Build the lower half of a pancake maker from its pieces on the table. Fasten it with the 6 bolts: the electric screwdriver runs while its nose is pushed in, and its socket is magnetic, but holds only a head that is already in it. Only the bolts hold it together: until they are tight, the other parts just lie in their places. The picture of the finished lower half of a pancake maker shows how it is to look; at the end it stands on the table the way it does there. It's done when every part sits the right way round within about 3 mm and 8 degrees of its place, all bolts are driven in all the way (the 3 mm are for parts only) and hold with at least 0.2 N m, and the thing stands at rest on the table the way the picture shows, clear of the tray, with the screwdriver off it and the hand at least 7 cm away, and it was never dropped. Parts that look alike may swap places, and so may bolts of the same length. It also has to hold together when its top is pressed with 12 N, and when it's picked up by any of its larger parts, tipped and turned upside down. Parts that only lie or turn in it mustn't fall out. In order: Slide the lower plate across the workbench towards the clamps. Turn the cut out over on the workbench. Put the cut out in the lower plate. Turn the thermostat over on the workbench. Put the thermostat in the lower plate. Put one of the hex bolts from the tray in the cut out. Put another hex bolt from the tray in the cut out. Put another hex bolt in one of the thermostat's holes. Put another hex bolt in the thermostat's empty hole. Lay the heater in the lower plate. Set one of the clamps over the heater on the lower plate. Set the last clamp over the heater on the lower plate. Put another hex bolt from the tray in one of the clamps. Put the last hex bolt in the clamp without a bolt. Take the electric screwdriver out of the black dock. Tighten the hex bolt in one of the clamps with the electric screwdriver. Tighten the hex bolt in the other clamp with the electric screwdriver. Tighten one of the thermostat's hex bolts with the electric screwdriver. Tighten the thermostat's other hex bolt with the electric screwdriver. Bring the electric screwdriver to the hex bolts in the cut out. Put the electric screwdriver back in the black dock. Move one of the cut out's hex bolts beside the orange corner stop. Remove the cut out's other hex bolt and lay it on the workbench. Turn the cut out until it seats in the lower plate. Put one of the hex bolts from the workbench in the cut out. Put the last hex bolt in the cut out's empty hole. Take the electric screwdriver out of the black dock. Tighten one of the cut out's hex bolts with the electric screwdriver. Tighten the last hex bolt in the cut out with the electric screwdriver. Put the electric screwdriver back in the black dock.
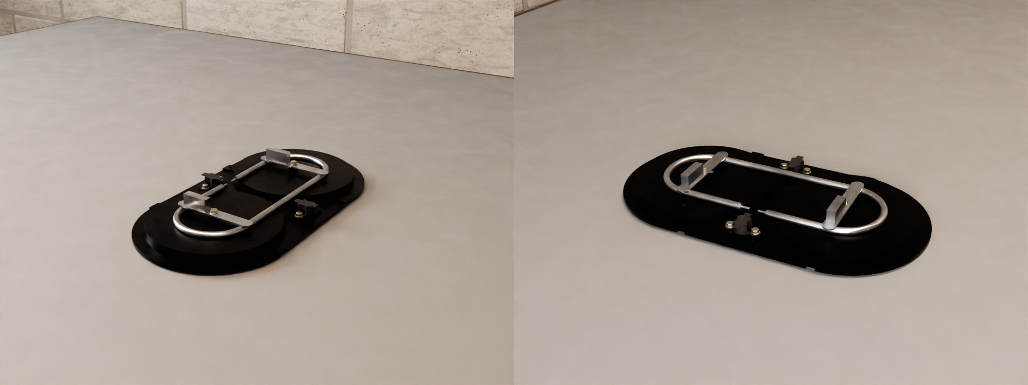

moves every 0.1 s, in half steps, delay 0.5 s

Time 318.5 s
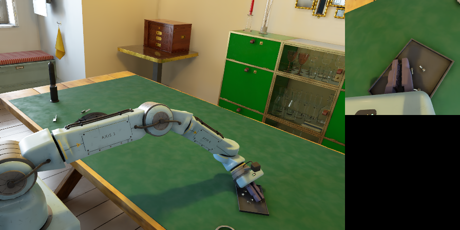C524 R589655432555552435423501436006e493590441

hold
hold
hold
hold
hold
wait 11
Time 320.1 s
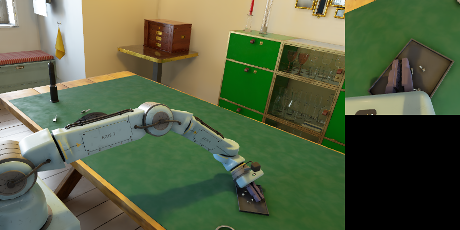C524 R589655432555552435423501436006e493590441

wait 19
R502500500502500502500
R502496500506500505500
R500488500511500509500
R498478498517500514500
R500472500524500519500
R500468500528500523500
R493468505528502523500
R480472514526504521500
R461480528522508519500
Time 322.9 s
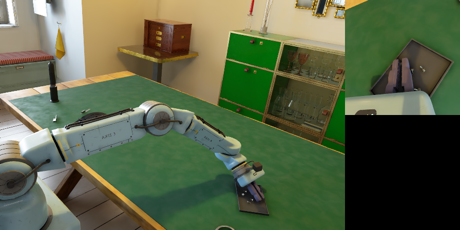C524 R589654432553557437423500436006e494588439

R437490541517512514500
R424498552511514511500
R419500557507516511500
R419500557507516511500
R417500557509516509500
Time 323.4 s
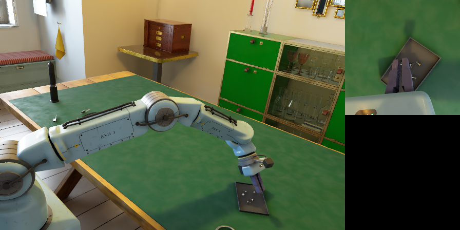C524 R587646433538579453422500437006e497577428

R417500555509516509500
R415500557509516509500
R417500557509516509500
R419502557509516509500
R419502557509516507500
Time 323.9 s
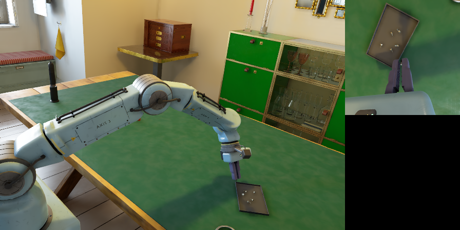C524 R567645447523588458415497447006e490566433

R419500557509516507500
R417498555509516507500
R417500555509514509500
R417500555511514507500
R419500555511516507500
